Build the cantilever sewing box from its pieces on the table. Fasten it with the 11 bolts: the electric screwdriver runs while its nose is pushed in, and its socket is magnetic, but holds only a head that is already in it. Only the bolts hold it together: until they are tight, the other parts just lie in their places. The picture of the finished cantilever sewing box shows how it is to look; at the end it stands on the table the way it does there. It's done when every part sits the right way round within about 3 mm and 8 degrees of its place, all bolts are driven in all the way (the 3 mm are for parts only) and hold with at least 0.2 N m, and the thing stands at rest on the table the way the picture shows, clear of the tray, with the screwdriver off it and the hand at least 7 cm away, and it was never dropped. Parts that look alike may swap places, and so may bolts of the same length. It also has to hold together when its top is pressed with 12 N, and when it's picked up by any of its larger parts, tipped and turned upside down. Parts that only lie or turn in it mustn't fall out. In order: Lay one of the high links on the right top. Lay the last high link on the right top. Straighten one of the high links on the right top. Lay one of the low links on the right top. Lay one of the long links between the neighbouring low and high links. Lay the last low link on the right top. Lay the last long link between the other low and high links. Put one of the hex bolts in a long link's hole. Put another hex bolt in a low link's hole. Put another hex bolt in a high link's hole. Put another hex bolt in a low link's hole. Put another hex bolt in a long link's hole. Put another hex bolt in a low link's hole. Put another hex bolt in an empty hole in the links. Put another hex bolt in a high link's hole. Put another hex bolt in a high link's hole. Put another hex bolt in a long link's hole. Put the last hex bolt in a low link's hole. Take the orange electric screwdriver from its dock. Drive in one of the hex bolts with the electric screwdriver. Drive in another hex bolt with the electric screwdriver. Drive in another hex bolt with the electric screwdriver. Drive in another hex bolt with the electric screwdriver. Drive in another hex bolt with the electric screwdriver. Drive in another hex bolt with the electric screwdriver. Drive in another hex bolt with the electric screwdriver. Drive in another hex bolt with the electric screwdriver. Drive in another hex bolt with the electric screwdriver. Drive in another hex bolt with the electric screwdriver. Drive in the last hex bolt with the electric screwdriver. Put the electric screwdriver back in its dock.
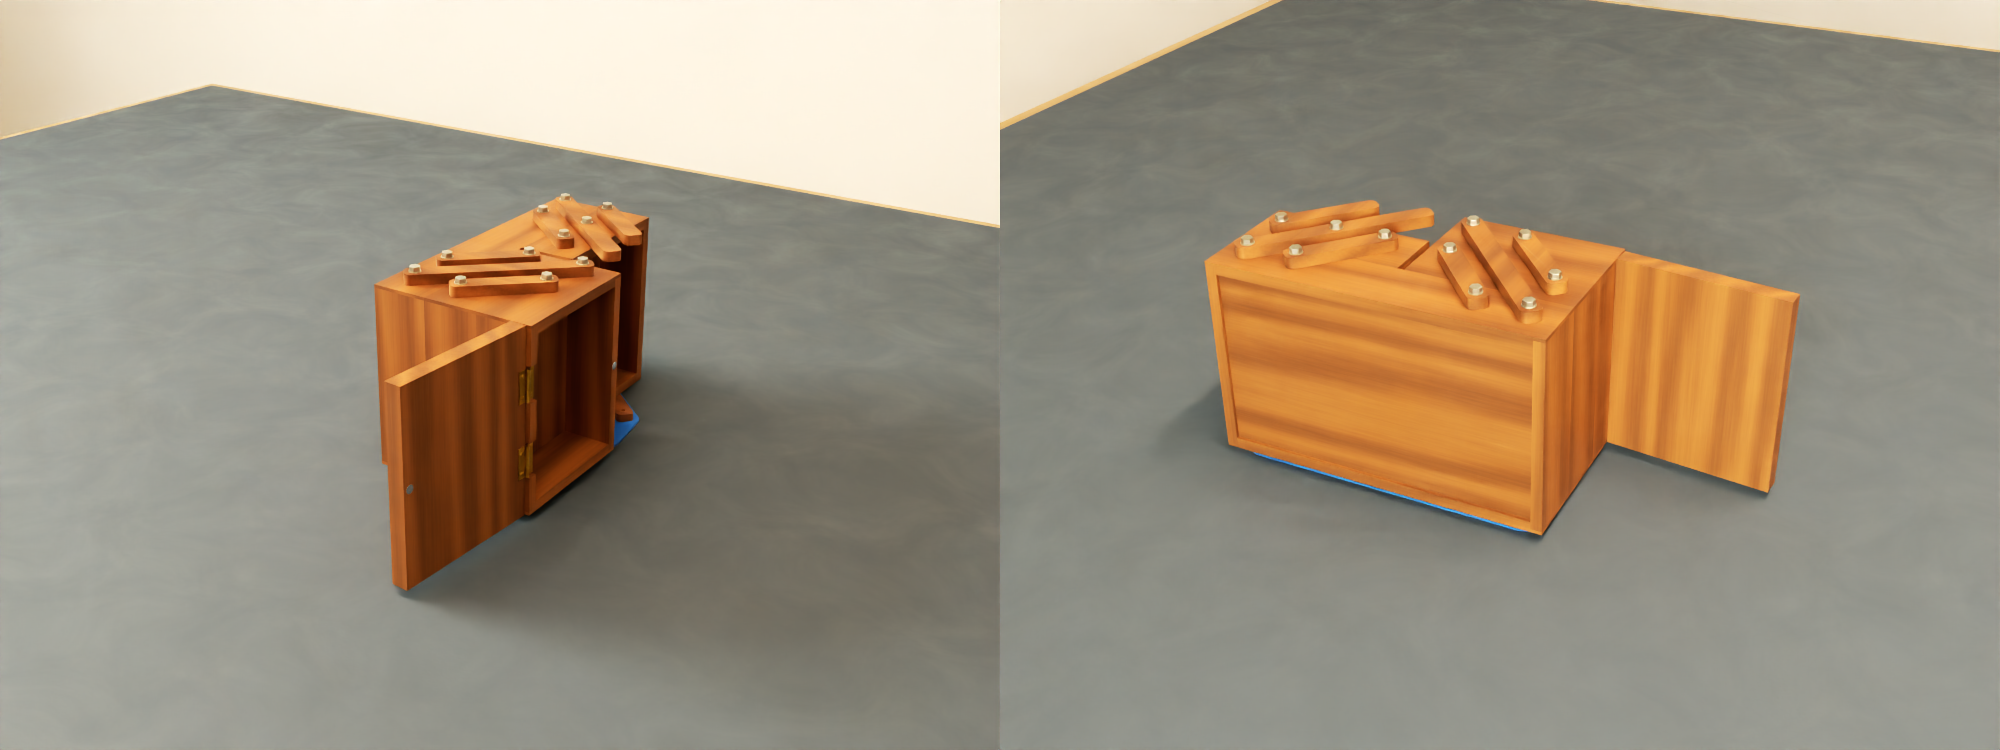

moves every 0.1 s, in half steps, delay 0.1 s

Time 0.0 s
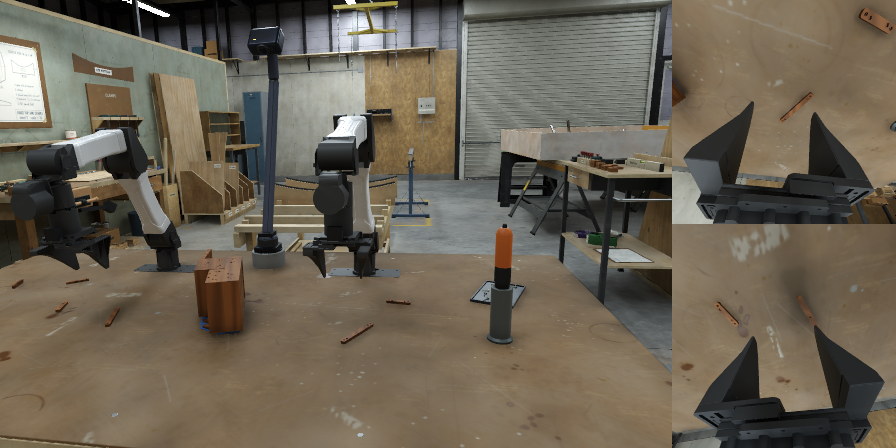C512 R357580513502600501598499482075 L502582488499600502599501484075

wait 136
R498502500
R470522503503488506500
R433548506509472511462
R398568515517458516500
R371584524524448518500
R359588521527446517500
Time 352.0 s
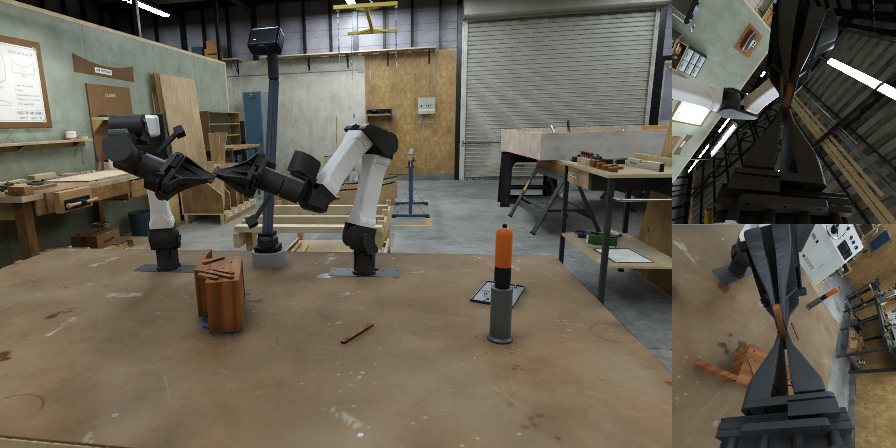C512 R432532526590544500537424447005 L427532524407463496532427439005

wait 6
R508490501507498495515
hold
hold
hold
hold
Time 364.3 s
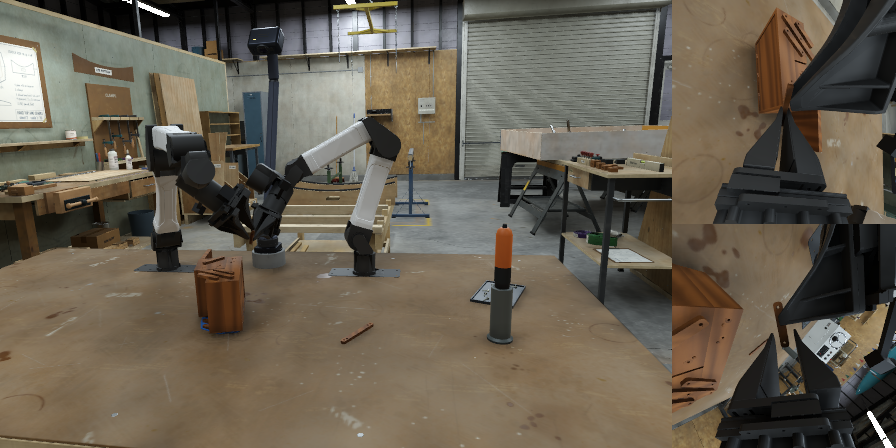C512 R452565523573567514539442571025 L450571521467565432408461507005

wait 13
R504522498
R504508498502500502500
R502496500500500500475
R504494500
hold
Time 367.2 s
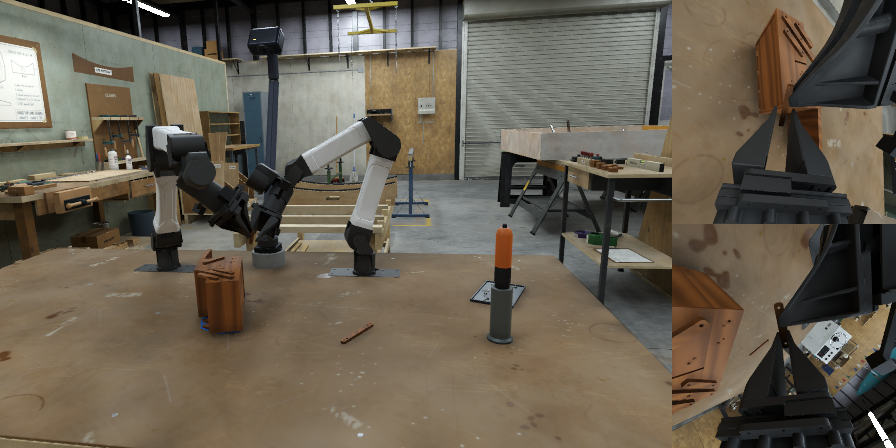C512 R452565523573567514539442571010 L450571521467565432408461508020

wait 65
R502496502500500500500
hold
hold
hold
hold
hold
hold
hold
hold
L510496503498498496500
L514480505498494502500
L519468510498490504500
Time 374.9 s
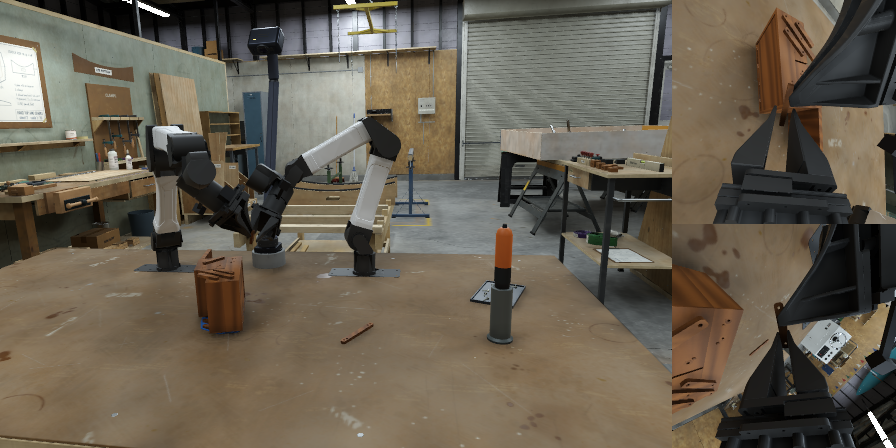C512 R452564523573567514539442571010 L450571521467566432408462508020

L525460512495488508500
L529446509495482516500
L536440503494476524500
L551454491492466523500
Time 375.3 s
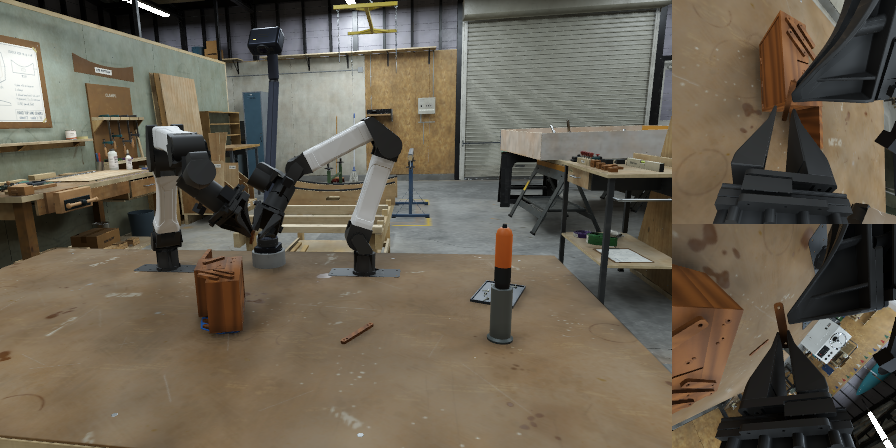C512 R452564523573567514539442571010 L453568523468564431409459505020

L568470480492458523500
L569470474494454526500
L565458472493454531500
L561452474493454533500
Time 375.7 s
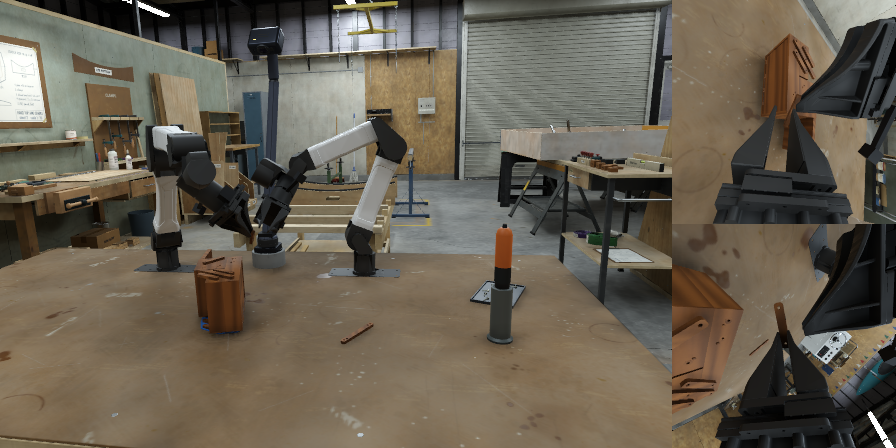C512 R452564523573567514539442571010 L460564521474559424415449490020

L559448473493456535500
L552444477495458536500
L550444481496458538500
L547448486503460536500
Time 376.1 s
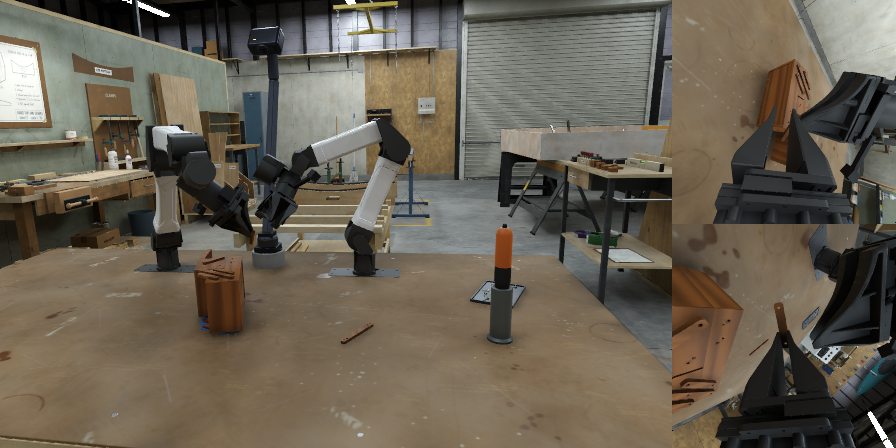C512 R452564523573567514539442571010 L466559518479555420425438477020

L545456490509464535500
L543460492513466533500
L543462494517470530500
L536470497522474522500
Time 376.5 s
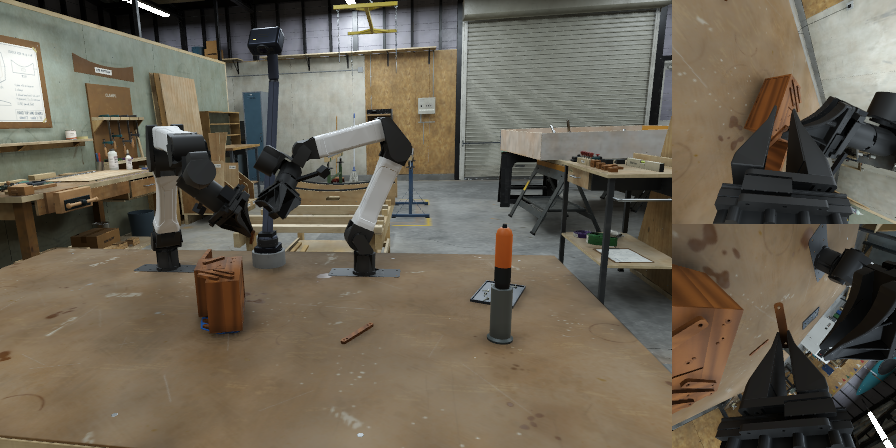C512 R452564523573567514539442571010 L471554516483556419438430464020

L530482501529480517500
L526494504535486509500
L523504508540490506500
L521512512542494502500
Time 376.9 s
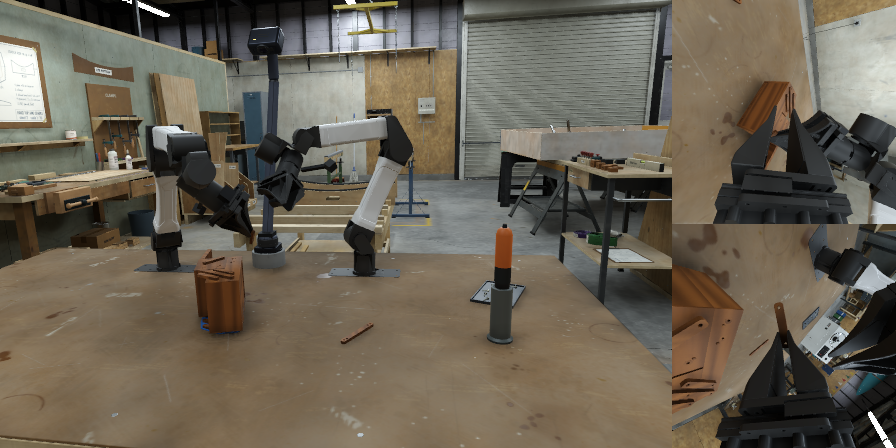C512 R452564523573567514539442571010 L474550515485563423445430454020

L517516516544496500500
L514520517544500498500
L513520515544502498500
L511520515544502500500
